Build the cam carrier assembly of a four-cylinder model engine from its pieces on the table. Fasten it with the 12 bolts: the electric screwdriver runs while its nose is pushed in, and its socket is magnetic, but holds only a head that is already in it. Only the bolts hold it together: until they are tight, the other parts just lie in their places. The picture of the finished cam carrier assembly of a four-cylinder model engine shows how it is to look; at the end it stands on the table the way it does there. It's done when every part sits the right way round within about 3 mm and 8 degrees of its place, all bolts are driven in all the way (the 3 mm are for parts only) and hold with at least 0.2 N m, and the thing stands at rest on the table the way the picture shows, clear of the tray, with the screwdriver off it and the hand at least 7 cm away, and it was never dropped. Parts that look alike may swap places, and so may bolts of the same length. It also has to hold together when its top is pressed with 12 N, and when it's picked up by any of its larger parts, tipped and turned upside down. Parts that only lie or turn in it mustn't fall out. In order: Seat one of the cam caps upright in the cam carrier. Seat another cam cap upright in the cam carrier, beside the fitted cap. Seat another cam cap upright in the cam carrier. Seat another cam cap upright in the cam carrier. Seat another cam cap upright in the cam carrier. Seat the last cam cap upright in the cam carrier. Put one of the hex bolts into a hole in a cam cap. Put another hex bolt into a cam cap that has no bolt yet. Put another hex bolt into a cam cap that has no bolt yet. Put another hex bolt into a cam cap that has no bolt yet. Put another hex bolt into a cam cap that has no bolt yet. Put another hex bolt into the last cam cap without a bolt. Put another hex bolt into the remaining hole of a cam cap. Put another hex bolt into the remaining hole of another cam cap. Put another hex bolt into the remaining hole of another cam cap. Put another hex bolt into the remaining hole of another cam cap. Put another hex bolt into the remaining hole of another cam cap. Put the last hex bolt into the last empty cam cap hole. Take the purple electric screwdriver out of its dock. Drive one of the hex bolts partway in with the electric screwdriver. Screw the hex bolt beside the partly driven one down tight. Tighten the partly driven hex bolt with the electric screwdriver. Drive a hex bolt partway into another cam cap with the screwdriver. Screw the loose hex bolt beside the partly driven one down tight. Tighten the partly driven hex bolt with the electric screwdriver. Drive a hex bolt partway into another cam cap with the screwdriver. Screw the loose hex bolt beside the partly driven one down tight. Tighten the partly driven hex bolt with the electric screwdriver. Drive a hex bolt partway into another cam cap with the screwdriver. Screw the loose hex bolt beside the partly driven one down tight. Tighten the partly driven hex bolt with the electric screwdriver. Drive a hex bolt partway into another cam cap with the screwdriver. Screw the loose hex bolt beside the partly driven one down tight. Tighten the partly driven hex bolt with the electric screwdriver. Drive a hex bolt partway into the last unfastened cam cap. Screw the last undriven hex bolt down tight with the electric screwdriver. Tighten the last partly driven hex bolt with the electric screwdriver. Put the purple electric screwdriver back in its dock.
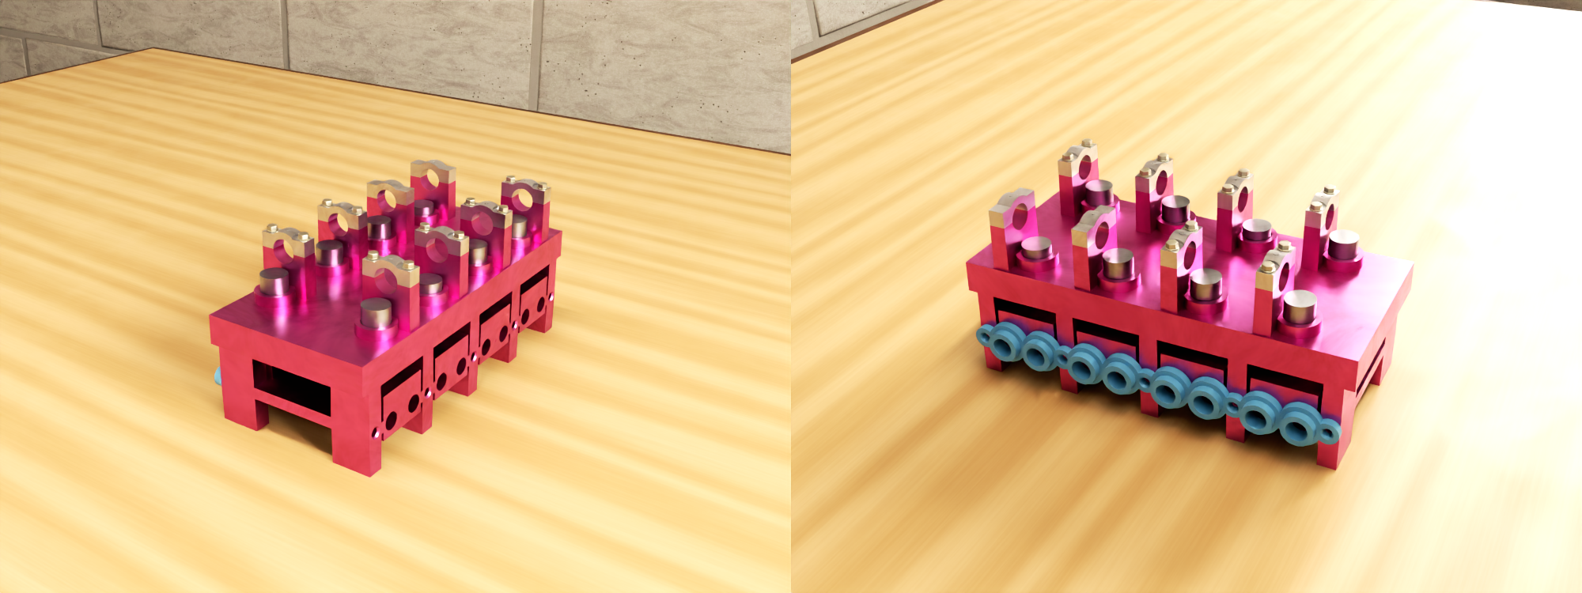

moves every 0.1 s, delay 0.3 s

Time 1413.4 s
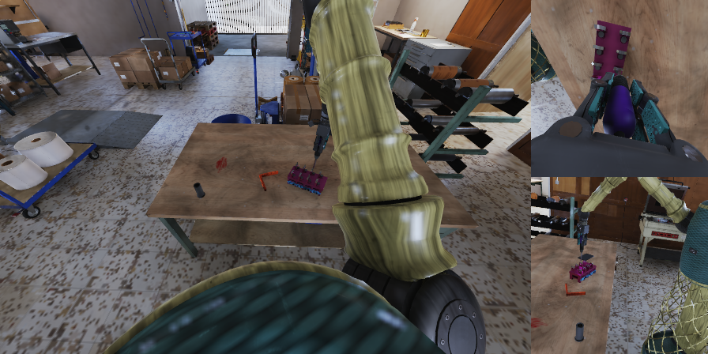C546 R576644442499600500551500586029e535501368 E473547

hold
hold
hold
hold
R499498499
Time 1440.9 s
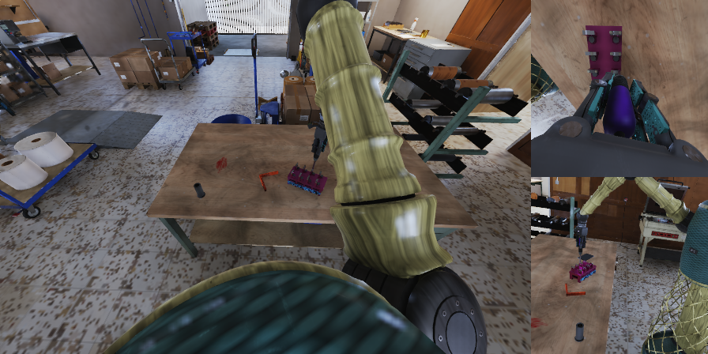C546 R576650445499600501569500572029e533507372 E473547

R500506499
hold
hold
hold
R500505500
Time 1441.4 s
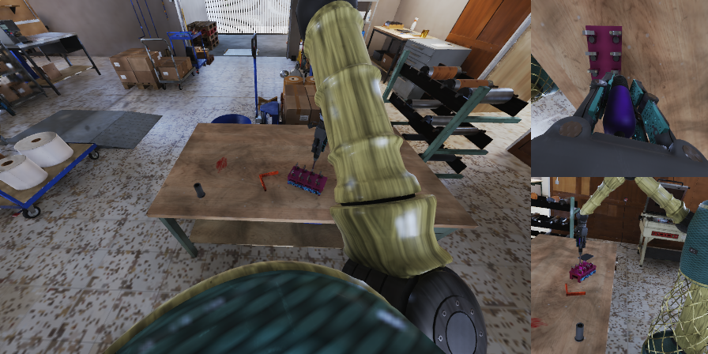C546 R576650445499600501569500572029e533507372 E473547

hold
R500506500
hold
hold
hold
hold
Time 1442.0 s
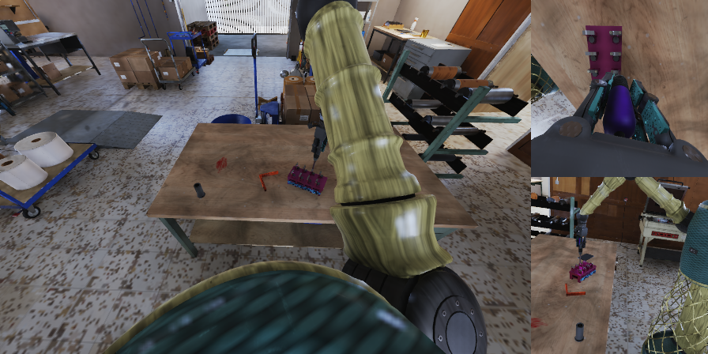C546 R576650445499600500569500572029e533507372 E473547

R500505499
hold
R500506500
hold
hold
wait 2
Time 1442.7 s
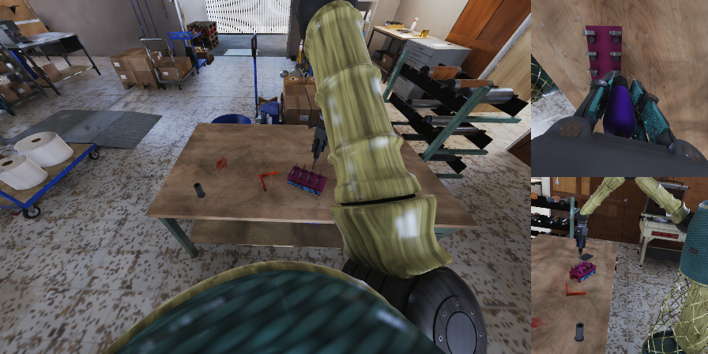C546 R576650445499600500569500572029e533507372 E473547

R500505499
hold
hold
hold
hold
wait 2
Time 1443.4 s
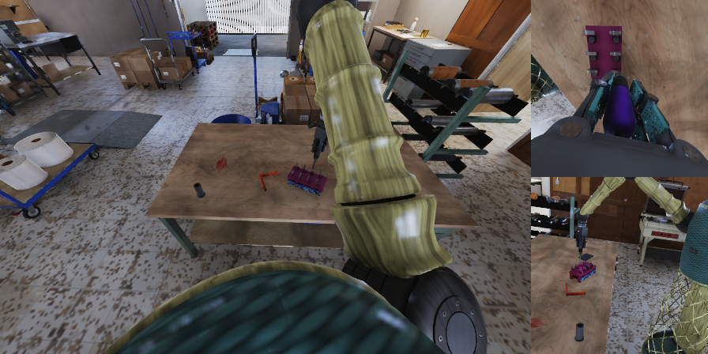C546 R576650445499600501569500572029e533507372 E473547

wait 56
R500504500
R499502500
R499498499
R499494497500499500500
R497491492500497501500
R494488486500495501500
R490487476498491501500
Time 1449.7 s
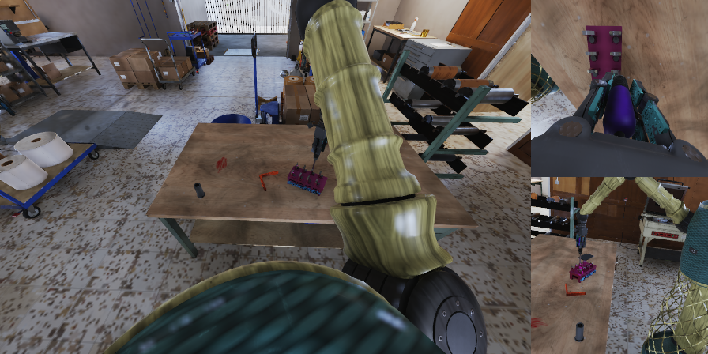C546 R576649445499600501569500572029e533506370 E473547

R487490470499488500500
R487495469500488500500
R490498471500488500500
R493499478499490500500
R495498485499494500500
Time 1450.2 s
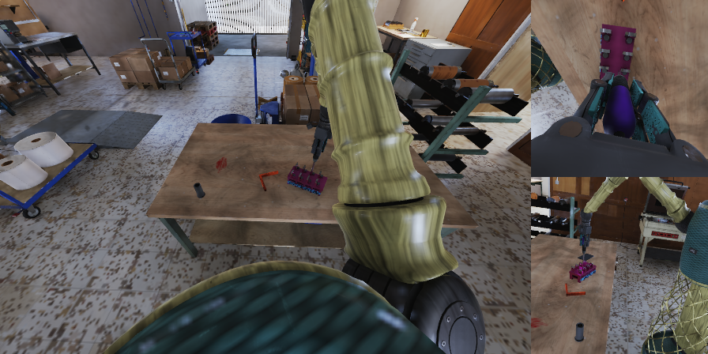C546 R571645434499600501558500582029e533496363 E473547

R497498493500497500500
R499499497500499500500
R500499499
hold
hold
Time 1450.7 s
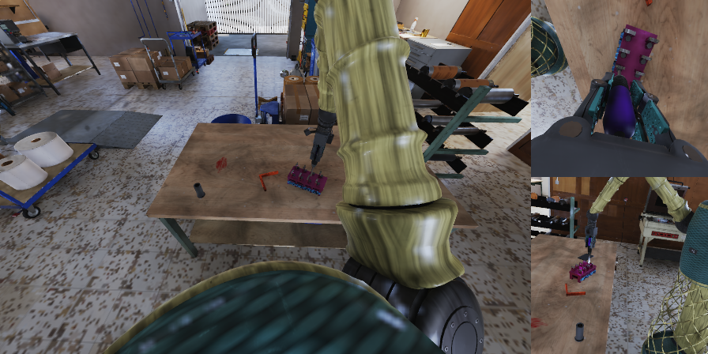C546 R569645426499600501547500588029e535492360 E473547

hold
hold
hold
hold
hold
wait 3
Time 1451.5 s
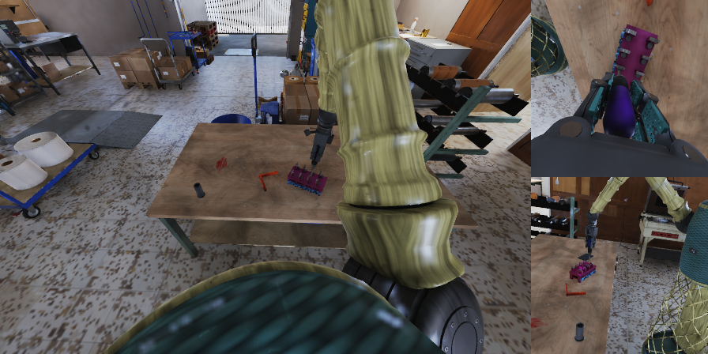C546 R569645426499600500547500588029e535492360 E473547

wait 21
R499498501
R497499506
R496500509
R497502509
R498503506
hold
R499499500
R499499499
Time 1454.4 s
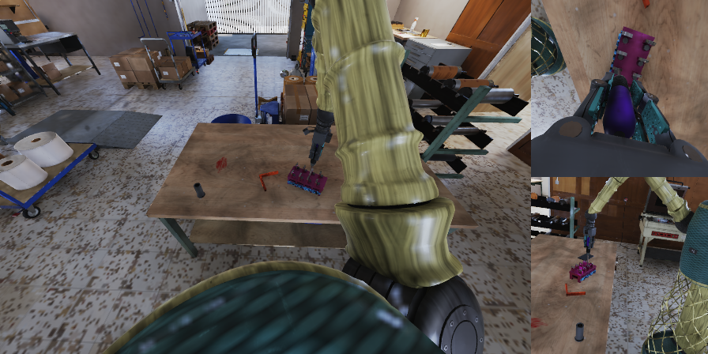C546 R568646429499600500547500588029e533494362 E473547

hold
R500500499
hold
R500499500
R499499500
